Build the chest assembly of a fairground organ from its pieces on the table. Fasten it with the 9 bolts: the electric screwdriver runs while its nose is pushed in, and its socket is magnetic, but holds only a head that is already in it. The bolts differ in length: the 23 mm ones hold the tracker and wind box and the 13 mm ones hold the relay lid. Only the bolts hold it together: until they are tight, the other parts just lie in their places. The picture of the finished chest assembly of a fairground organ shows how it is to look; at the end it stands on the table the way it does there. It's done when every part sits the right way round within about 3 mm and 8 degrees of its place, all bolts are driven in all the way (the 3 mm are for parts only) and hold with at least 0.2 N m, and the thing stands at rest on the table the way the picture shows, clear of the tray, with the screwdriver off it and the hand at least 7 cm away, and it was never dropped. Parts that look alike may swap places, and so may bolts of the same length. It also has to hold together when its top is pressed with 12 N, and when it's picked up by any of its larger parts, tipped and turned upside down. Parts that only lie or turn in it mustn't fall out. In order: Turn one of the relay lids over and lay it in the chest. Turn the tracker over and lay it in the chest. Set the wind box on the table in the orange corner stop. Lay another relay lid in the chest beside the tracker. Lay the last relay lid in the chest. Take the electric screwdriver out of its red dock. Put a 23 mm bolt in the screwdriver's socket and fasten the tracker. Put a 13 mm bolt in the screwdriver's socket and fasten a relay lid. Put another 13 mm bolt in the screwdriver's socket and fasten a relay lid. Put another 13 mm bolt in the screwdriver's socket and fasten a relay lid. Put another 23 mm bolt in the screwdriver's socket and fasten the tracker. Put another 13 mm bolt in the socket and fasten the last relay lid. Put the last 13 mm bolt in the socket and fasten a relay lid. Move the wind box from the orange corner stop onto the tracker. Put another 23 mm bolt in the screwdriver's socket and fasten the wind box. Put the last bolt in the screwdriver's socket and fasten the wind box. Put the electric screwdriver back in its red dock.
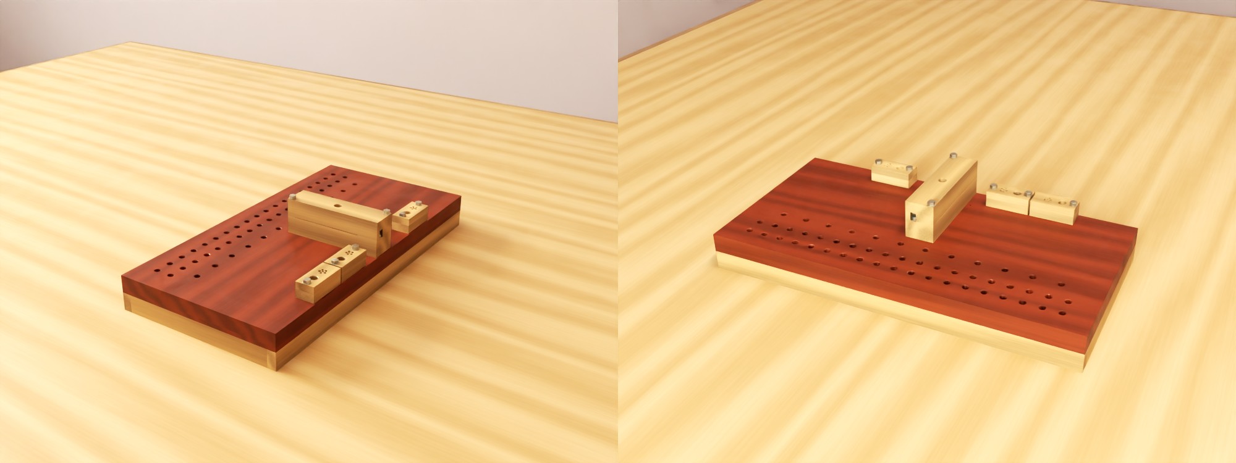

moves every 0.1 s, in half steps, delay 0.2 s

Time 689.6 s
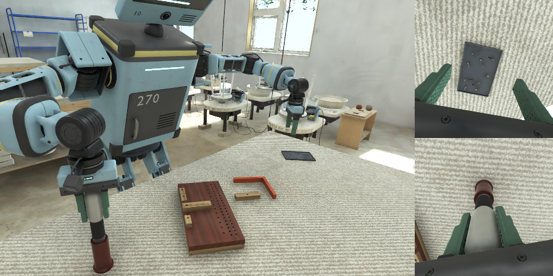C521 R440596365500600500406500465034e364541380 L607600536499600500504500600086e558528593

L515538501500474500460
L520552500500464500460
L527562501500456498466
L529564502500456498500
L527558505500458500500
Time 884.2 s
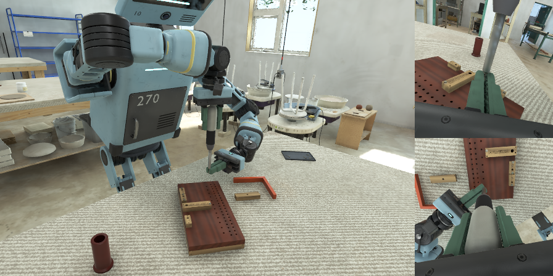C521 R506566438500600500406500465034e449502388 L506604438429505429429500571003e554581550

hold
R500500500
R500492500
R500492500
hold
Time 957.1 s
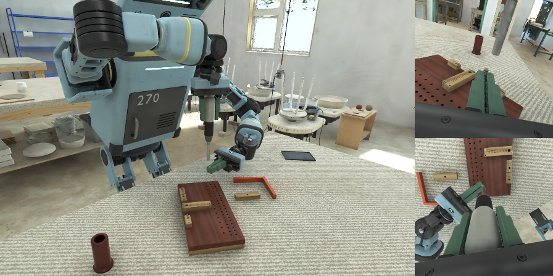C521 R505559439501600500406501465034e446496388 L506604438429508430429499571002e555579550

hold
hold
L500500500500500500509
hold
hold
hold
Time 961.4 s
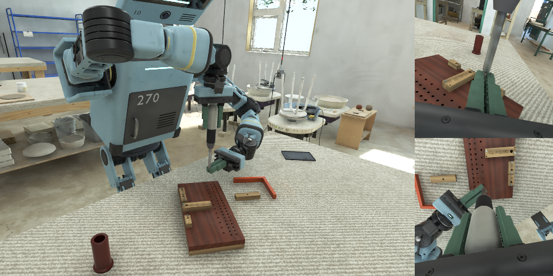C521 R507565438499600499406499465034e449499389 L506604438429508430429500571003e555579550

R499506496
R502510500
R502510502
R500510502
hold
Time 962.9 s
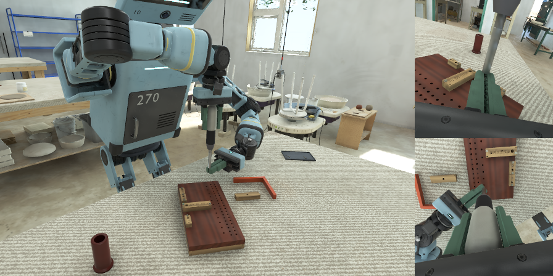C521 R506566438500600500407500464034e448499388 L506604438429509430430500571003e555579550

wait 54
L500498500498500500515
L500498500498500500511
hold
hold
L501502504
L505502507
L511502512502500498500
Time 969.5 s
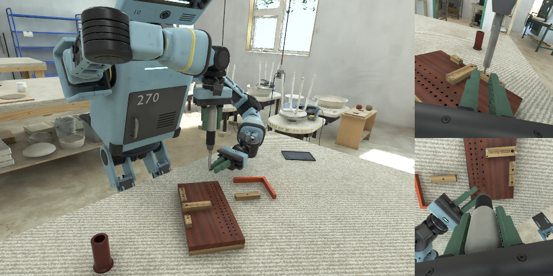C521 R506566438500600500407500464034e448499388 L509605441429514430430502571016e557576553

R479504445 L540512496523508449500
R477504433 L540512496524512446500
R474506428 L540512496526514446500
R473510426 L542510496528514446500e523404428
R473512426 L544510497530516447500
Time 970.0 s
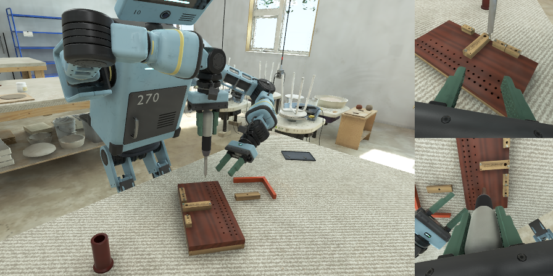C521 R502567426500600500407500464034e440501382 L520608442440554441439516578053e570553545

R475516423 L546510497531518449500
R476522427 L547512499531518451500
R477524433 L547516499533520451500e486450417
R478526441 L545522501534522455500
R481526453e469512490 L541528500533520461500
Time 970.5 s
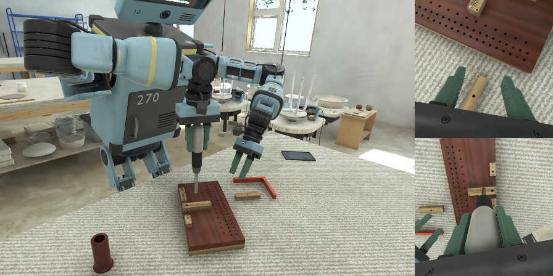C521 R495572406500600500407500464034e425506375 L532611441468589469461517590053e573533526

R485522466 L533528502528516468500
R492512479 L523520502520512478500
R496504489 L514510499511506486500
L506508501
R500500500
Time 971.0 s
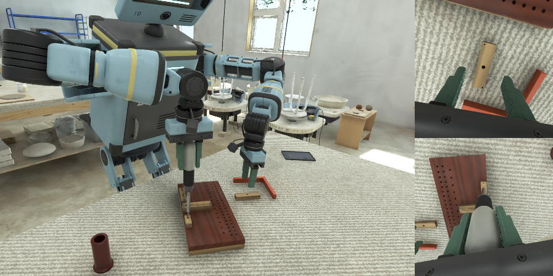C521 R491578394500600500407500465034e418510372 L542617441496600498480501598053e567528507

hold
hold
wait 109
R502502498
R501506496
R503508495
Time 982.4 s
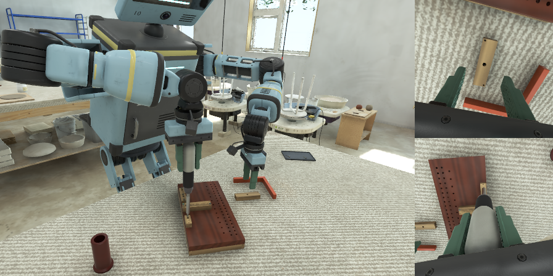C521 R491579394500600500407500464034e418511372 L542618441499600500480500598053e566528505

R503508495
R503508495
R502506498
R500506500
R500506502
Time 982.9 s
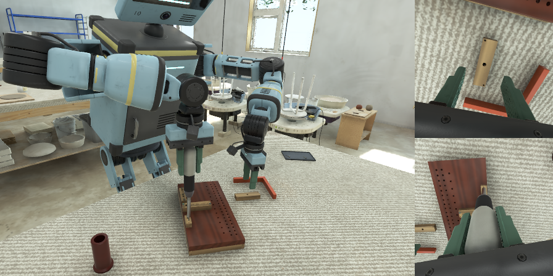C521 R492581393500600500407500465034e418512372 L542618441499600500480500598053e566528505

R500504500
R500504500 L500500502500502500488
R498504500 L498512500
L498526500
R500500500 L498540500e492518489
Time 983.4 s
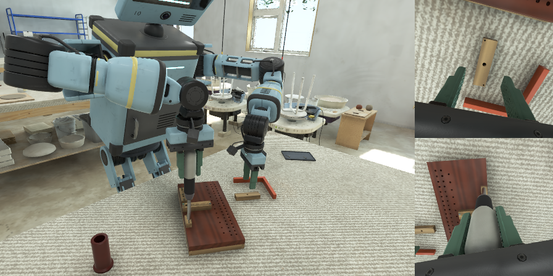C521 R492583393500600500407500465034e419513372 L542618441499600500481500598043e566528505

L500548500
L500548502
L498542502
L500524498
L500514500
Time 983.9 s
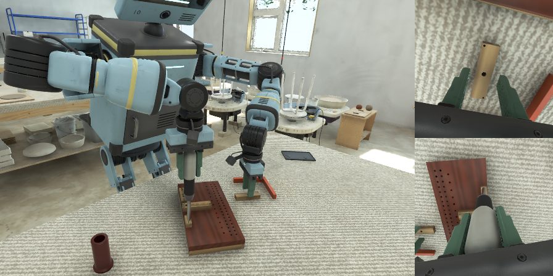C521 R492584393500600500406500465034e419513372 L542629442499600501481499598041e565533503

hold
hold
hold
L500500500
hold
hold
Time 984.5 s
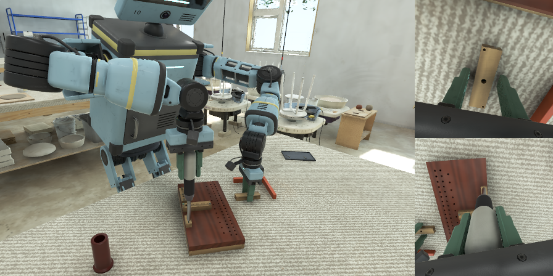C521 R492584393500600500407500465034e419513372 L542632441499600500481500598041e564536503

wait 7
L500500500500500500460
R500500502
R500502502
R498504502
R500504502
R500504500502498500500
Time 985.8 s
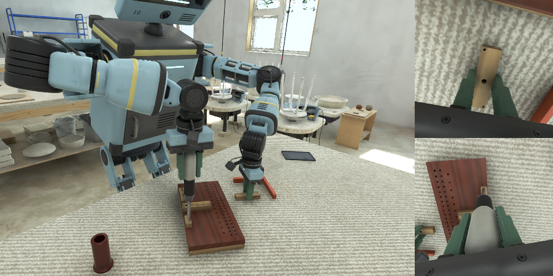C521 R492584393500600499407500464034e419513372 L542632441499600500481500598024e564536503

R500504500
R500506502
hold
hold
R500504500
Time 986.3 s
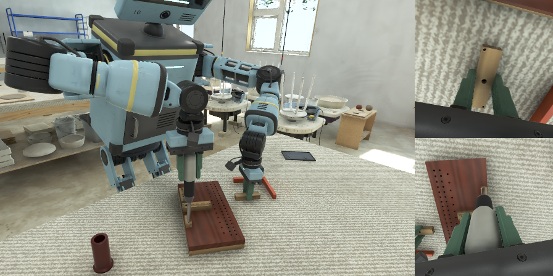C521 R492585393500600499407500464034e419513372 L542632442499600500481500598024e564536503

R500504502
hold
R498506502
R496506503
R498506500
hold
R502506500
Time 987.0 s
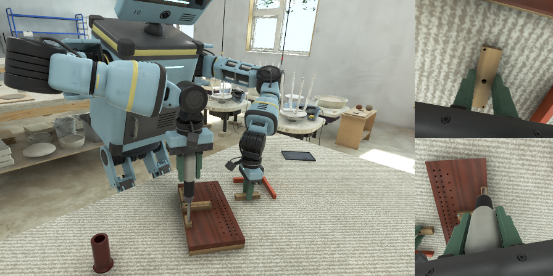C521 R491585393501600499407500464034e419513372 L542632442499600500481500598024e564536503

hold
R500506502
R499506504
R498506502
hold
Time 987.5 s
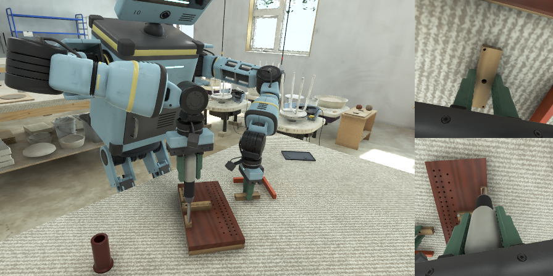C521 R492586393500600499407500464034e419514372 L542632442499600500481500598024e564536503

hold
hold
R500506500
hold
hold
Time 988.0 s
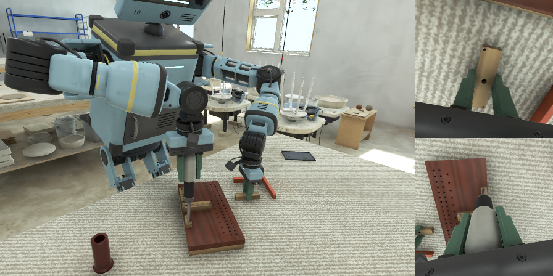C521 R492586393500600499407500464034e419514372 L542632442499600500481500598024e564536503

hold
R500506502
hold
hold
R498506500
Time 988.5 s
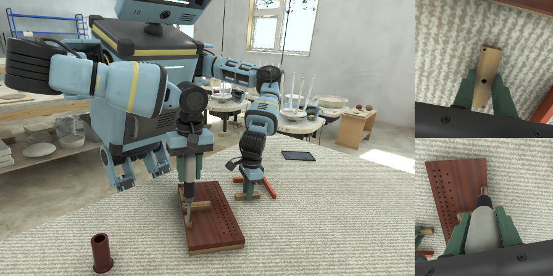C521 R492586393500600499407500464034e419514372 L542632442499600500481500598024e564536503

hold
R500508500
hold
hold
hold
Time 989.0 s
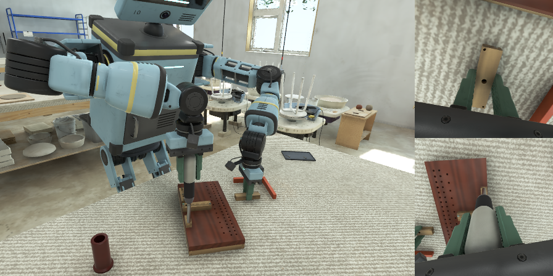C521 R492586393500600500407500464034e419514372 L542632442499600500481500598024e564536503

hold
hold
hold
hold
R500506500
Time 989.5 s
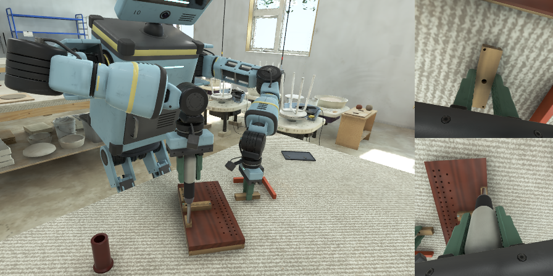C521 R492586393500600500407500464034e419514372 L542632442499600500481500598024e564536503

R500508500
hold
hold
hold
hold
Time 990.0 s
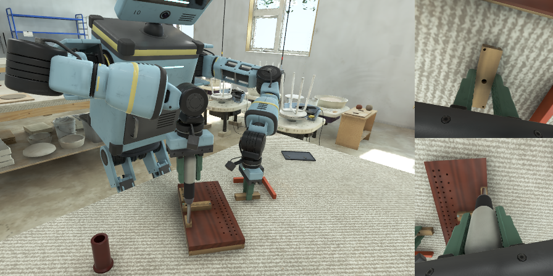C521 R492587393500600500407500464034e419514372 L542632442499600500481500598024e564536503

R500508502
hold
hold
hold
hold
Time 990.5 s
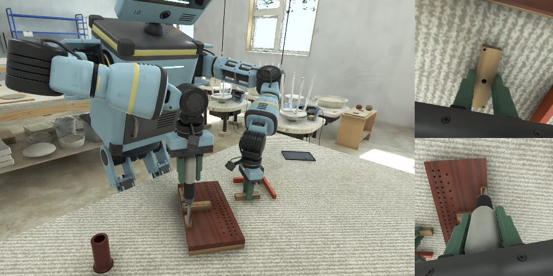C521 R492587393500600500407500464034e419514372 L542632442499600500481500598024e564536503

hold
hold
hold
hold
hold
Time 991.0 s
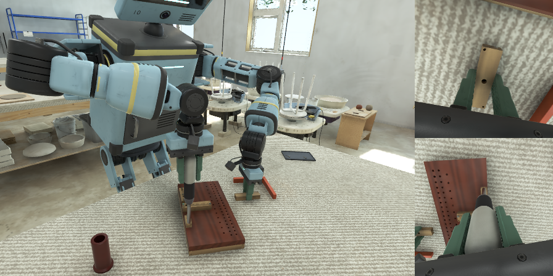C521 R492587393500600500407500464034e419514372 L542632442499600500481500598024e564536503

hold
hold
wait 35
R498506500502500498500
R493504497503500493500
R485500495506500489500
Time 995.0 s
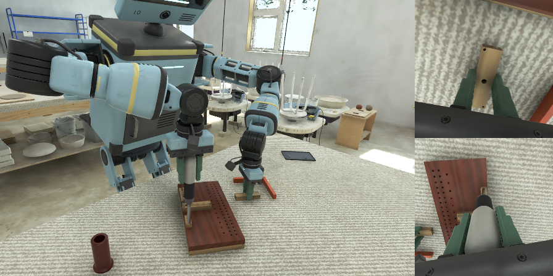C521 R492587393500600500407500464034e419514372 L542632442499600500481500598024e564536503

R474502491510502480500
R465504488511500471500
R463506487512500469500
R465508487513500471500
R469508488511500473500
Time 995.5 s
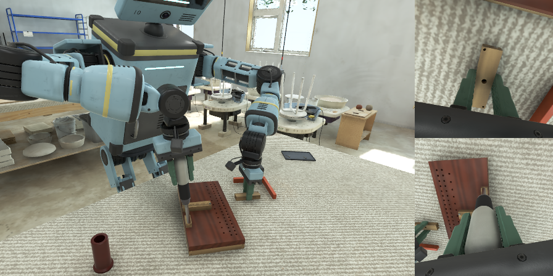C521 R486587391515599505408516464034e405517370 L542632441499600500481500598024e564536503

R474508491510500476500
R480502494506500480500
R489496498506500487500
R496488499
R498486500
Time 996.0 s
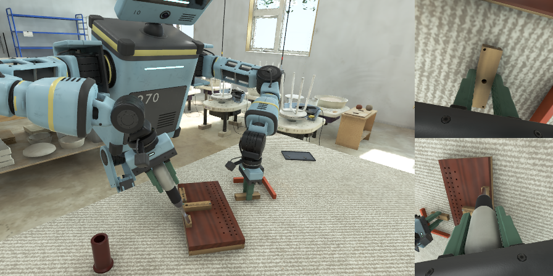C521 R478589388538592514415540467034e382524372 L542632441499600500481500598024e564536503

R500490500
hold
hold
hold
hold
hold
